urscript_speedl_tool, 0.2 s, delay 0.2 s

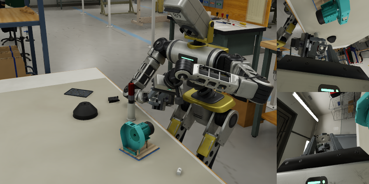R 63 499 1178, -39 -42 -82, -16 91 -39, 47. L 71 489 1145, -42 72 54, -90 -31 -29, 33. Base. Camera 724, 0 38 93, 100 -1 0

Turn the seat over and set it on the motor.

speedl(in_tool([0.000, 0.000, 0.000, 0.00, 0.00, 0.00]), a=5) # right
rq_move(159) # right
speedl(in_tool([-0.002, -0.001, -0.011, 0.00, 0.00, 0.00]), a=5) # left
rq_move(185) # left
set_base([0.000, 0.000, 0.00])
